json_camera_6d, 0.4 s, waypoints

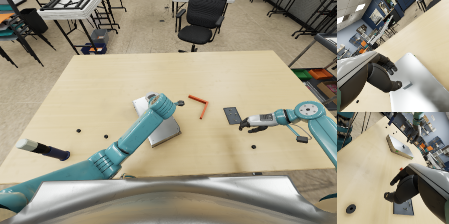R 382 89 579, -2 52 85, -96 -26 14, 15, tips 16 26 124, 15 67 125, 6 44 74. L -75 -27 604, -7 41 91, 52 79 -32, 30, tips 16 -24 124, 24 -69 125, 6 -69 125. Base. Head -1 58. Camera 1368, 0 -53 -85
{"right": {"position": [0.382, 0.089, 0.579], "rotation": [-0.294, 0.810, -0.507, -0.956, -0.260, 0.139], "gripper": 0.015, "thumb": [0.016, 0.026, 0.124], "index": [0.015, 0.067, 0.125], "middle": [0.006, 0.044, 0.074]}, "left": {"position": [-0.075, -0.027, 0.604], "rotation": [0.853, -0.445, 0.273, 0.517, 0.794, -0.320], "gripper": 0.030, "thumb": [0.016, -0.024, 0.124], "index": [0.024, -0.069, 0.125], "middle": [0.006, -0.069, 0.125]}, "base": [0.000, 0.000, 0.000], "head": [-0.022, 1.007]}

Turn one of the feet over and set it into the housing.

{"right": {"position": [0.436, 0.147, 0.575], "rotation": [-0.311, 0.804, -0.507, -0.950, -0.275, 0.147], "gripper": 0.014, "thumb": [0.016, 0.026, 0.124], "index": [0.015, 0.068, 0.125], "middle": [0.006, 0.044, 0.075]}, "left": {"position": [-0.074, -0.027, 0.604], "rotation": [0.853, -0.444, 0.274, 0.517, 0.795, -0.319], "gripper": 0.030, "thumb": [0.016, -0.024, 0.125], "index": [0.025, -0.069, 0.126], "middle": [0.006, -0.069, 0.126]}, "base": [0.000, 0.000, 0.000], "head": [-0.022, 1.007]}
